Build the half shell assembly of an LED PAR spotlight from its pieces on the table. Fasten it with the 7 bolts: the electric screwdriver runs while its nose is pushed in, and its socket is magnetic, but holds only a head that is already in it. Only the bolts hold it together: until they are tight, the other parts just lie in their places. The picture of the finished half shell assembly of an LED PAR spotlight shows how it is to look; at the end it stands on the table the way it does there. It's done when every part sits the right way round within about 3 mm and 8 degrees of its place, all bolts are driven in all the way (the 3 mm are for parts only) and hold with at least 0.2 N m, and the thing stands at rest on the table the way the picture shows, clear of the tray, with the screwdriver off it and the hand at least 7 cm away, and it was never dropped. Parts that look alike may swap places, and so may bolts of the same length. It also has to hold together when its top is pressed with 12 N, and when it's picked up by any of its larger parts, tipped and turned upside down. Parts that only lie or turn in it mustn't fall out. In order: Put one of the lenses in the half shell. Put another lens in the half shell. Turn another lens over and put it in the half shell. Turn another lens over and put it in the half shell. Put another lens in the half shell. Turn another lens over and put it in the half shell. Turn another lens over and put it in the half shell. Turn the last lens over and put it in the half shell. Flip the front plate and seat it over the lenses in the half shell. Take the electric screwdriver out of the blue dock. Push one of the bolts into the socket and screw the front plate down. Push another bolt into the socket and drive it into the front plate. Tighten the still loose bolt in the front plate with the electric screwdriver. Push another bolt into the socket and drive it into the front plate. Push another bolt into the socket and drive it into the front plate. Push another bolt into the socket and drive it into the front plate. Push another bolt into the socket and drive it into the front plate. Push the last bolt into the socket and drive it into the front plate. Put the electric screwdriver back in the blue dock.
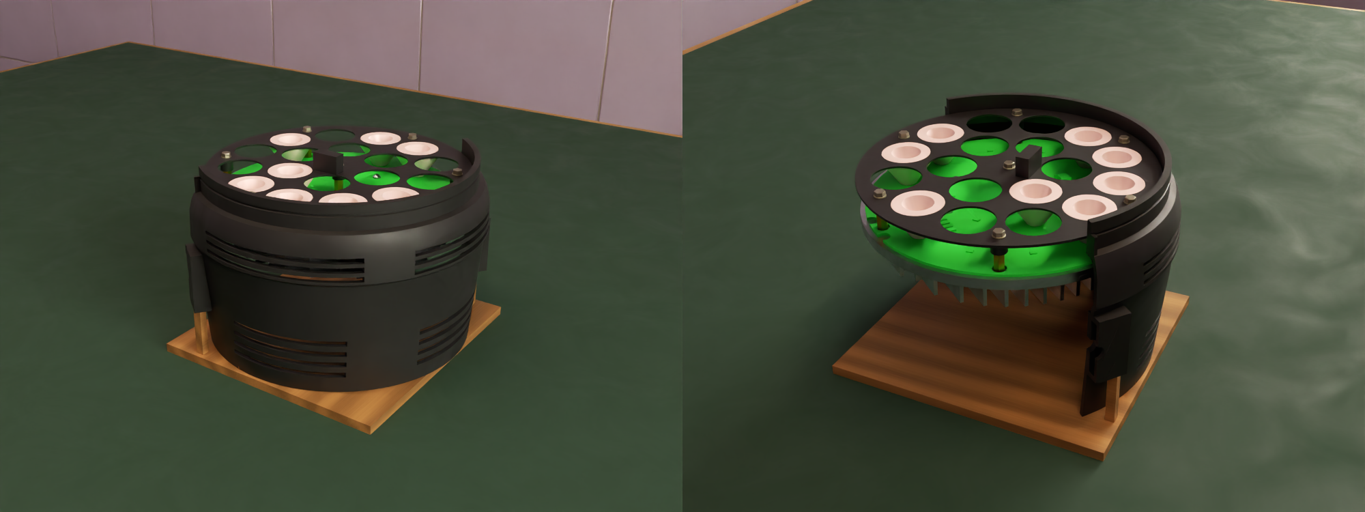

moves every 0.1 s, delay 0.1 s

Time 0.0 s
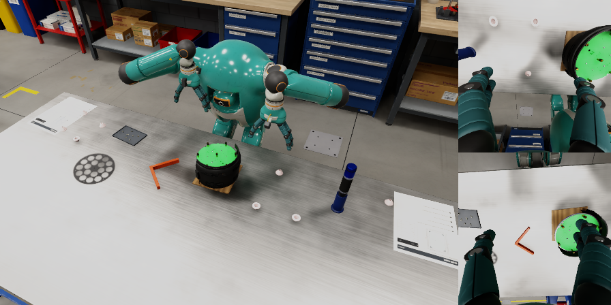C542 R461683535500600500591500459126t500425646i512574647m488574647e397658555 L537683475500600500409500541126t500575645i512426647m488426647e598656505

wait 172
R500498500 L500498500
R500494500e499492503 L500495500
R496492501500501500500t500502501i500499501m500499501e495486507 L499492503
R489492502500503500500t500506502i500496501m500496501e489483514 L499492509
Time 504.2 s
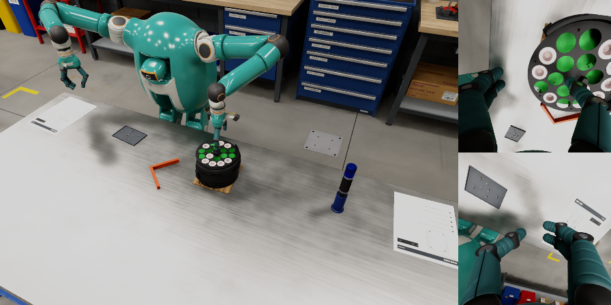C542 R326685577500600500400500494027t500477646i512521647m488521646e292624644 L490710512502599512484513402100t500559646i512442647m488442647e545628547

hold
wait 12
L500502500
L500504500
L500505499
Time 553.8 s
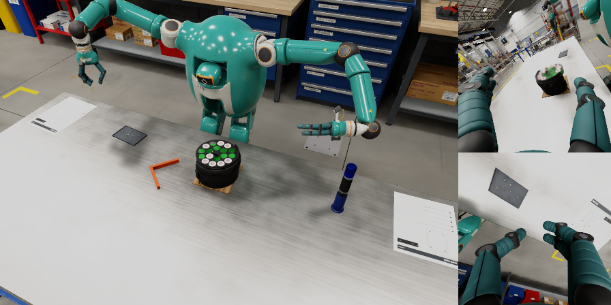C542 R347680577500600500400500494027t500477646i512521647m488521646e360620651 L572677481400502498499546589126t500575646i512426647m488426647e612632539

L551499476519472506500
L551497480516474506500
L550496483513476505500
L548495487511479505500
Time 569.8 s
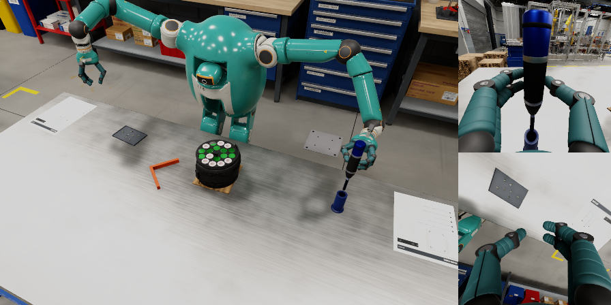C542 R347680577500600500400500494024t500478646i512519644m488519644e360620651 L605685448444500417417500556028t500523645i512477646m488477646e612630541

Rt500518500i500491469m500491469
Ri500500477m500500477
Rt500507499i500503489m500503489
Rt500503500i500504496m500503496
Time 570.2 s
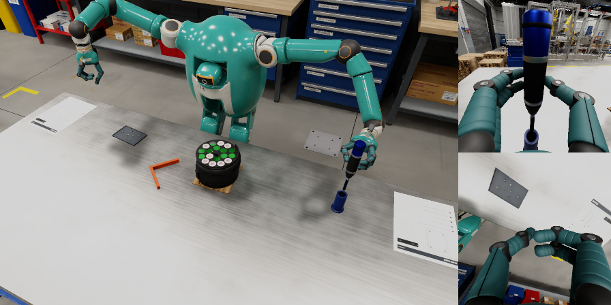C542 R347680577500600500400500493000t500497646i512509611m488509611e360620651 L605685448444500417417500556028t500523645i512477646m488477646e612630541

Rt500503500
Ri500501499 Lt500476491
hold
hold
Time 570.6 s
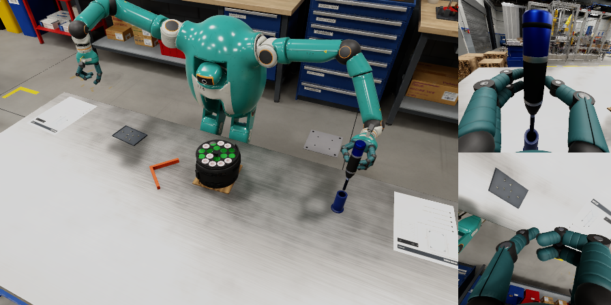C542 R347680577500600500400500493000t500500646i512511608m488511609e360620651 L605685448444500417417500556029t500523645i512477646m488477646e612630541

Lt500476490
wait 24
Lm500520493
hold
hold
hold
hold
hold
hold
hold
hold
L500495501
L500484501
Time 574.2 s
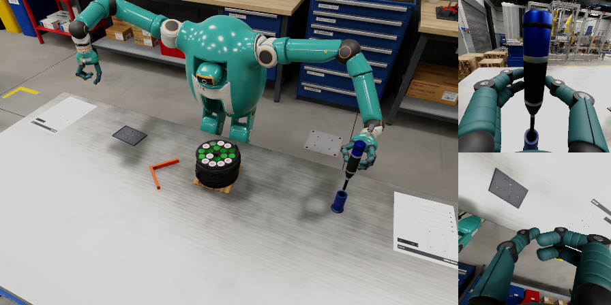C542 R347680577500600500400500493000t500500646i512511608m488511609e360620651 L605684448444500417417500556029t500523645i512477646m488477646e612630541

L500477500
L499484500
hold
hold
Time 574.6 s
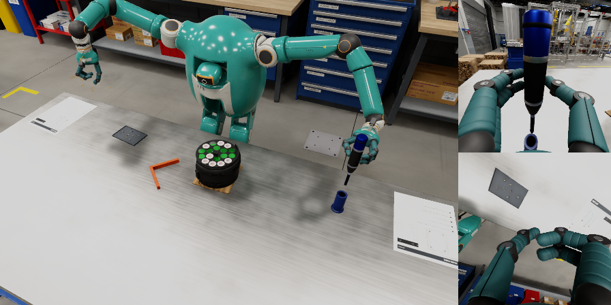C542 R347680577500600500400500494000t500500646i512511608m488511609e360620651 L605679449444500417417500556029t500523645i512477646m488477646e611625542

hold
hold
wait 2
B500497500
B500492500
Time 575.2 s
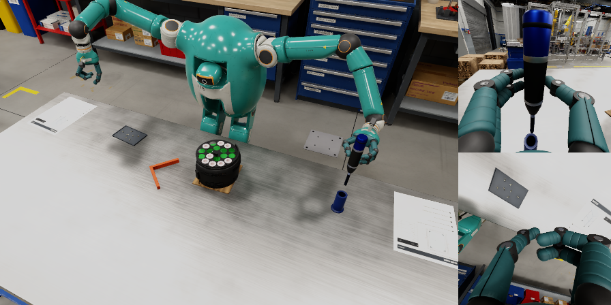C542 R347680577500600500400500493000t500500646i512511608m488511609e360620651 L605679449444500417417500556029t500523645i512477646m488477646e611625542

B500487500
B500483500
B500479500
B500475500
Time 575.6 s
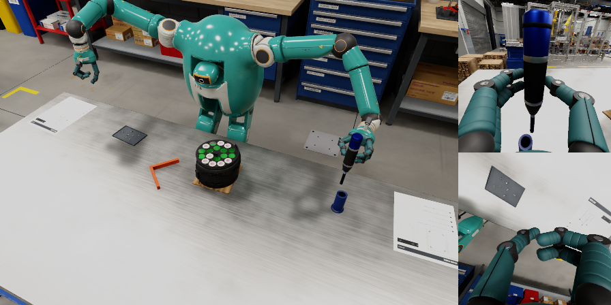C542 R342680580500600500400500494000t500500646i512511608m488511609e354620654 L600679451444500417417500556029t500523645i512477646m488477646e605625545

B500471500
L499498501 B500469500
B500466500
B500464500
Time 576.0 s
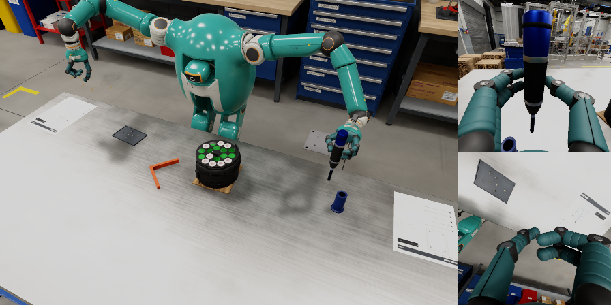C542 R330680585500600500400500494000t500500646i512511608m488511609e342620659 L588679456444500417417500556029t500523645i512477646m488477646e592625551

B500463500
B500463500
B500463500
B500463501
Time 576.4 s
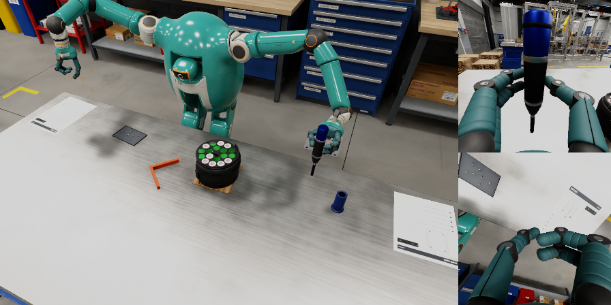C542 R316680591500600500400500494000t500500646i512511608m488511609e327620666 L574679463444500417417500556029t500523645i512477646m488477646e578625557

B501464501
B501465500
B500468500
B500471500
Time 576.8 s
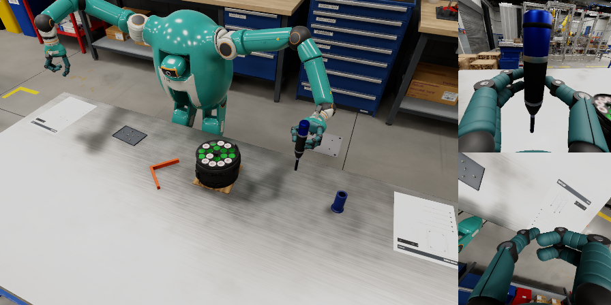C542 R302680597500600500400500493000t500500646i512511608m488511609e313620671 L560679469444500417417500556029t500523645i512477646m488477646e564625563

B500475500
B500478500
B500482500
B500487500
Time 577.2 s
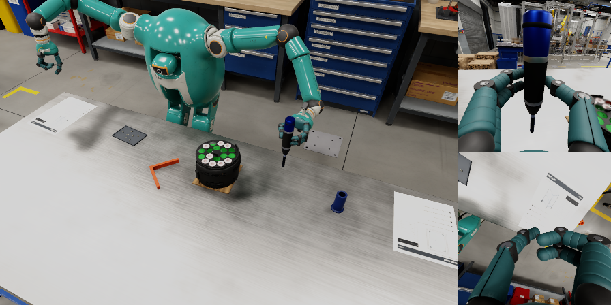C542 R292680601500600500400500493000t500500646i512511608m488511609e304620675 L550679473444500417417500556029t500523645i512477646m488477646e555625567

B500492500
B500496500
hold
hold
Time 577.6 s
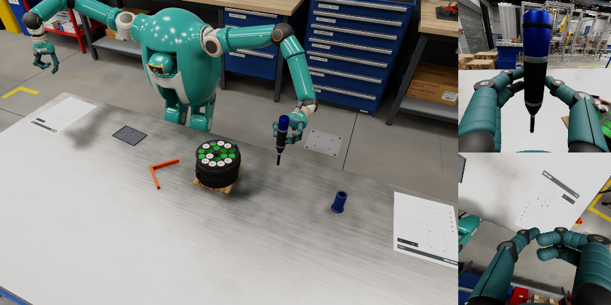C542 R289680603500600500400500493000t500500646i512511608m488511609e302620676 L547679475444500417417500556029t500523645i512477646m488477646e553625568

hold
hold
hold
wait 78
L497498500500501500500
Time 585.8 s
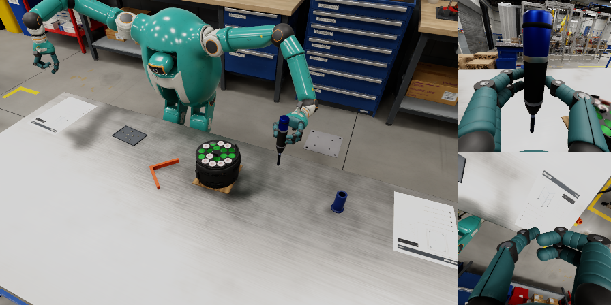C542 R289680603500600500400500493000t500500646i512511608m488511609e302620676 L547679475444500417417500556029t500523645i512477646m488477646e553625568

L491495501500503501500
L482491502501506503500
L470488503501509504500
L459486504501513505500
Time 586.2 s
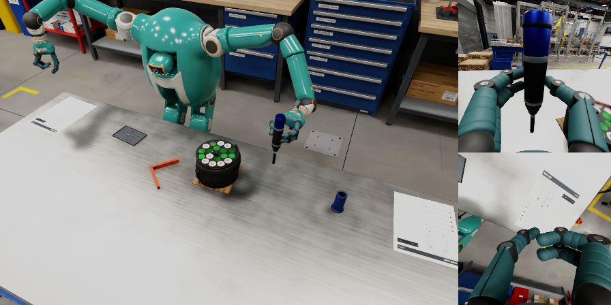C542 R289680603500600500400500493000t500500646i512511608m488511609e302620676 L542676475439500421421497561029t500523645i512477646m488477646e553624568

L451485505501516505500
L448485506501517505500
L447486508501518505500
L447489511501519504500
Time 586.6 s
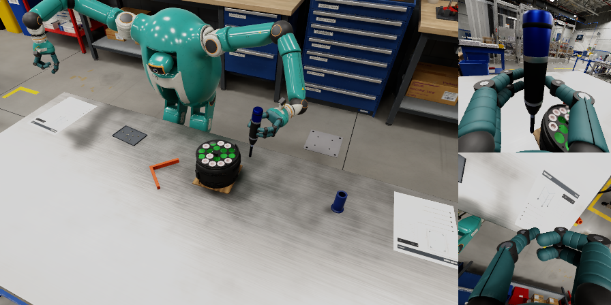C542 R289680603500600500400500493000t500500646i512511608m488511609e302620676 L518670478420495440440490580028t500523645i512477646m488477646e552623568

L446490513500519503500
L446491514500519503500
L447491516499520502500
L448493518498520500500
